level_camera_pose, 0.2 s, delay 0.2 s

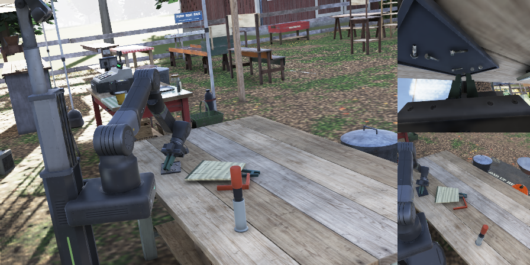R -238 717 1988, -40 64 -65, 85 0 -52, 9. Base. Camera 740, -3 27 96, 99 11 0
R440679747460564435585500448009 B500500500

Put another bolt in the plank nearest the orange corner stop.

R440681746460564435585500448010
